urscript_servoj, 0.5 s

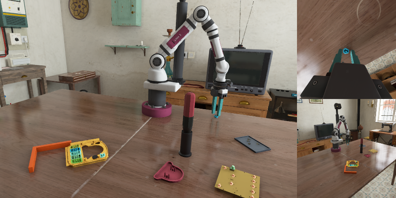R joints -101 35 123 -6 25 136, -61 320 27, 0 -1 -100, -67 -74 1, 27. Camera 1018 343 416, -89 -34 -30, -37 93 2
servoj([-1.7609, 0.6085, 2.1534, -0.0998, 0.4326, 2.3779])
rq_move(168)

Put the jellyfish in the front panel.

servoj([-1.7600, 0.6334, 2.1491, -0.0935, 0.4087, 2.3868])
rq_move(216)
